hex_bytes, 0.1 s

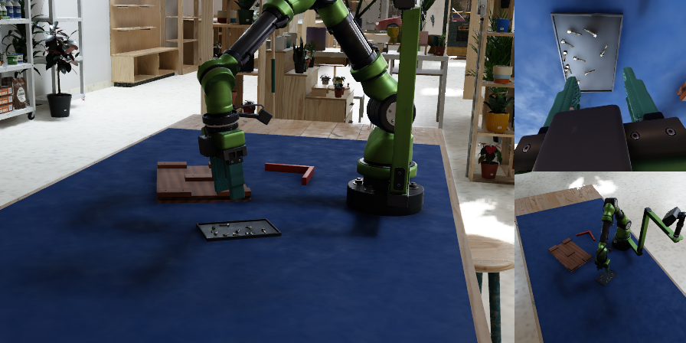R -46 351 1319, 12 99 8, -49 -1 87, 56. Camera 434, 1 23 97, 100 -2 0

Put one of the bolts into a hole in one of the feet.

7E87CD7DF7D47C47D1000
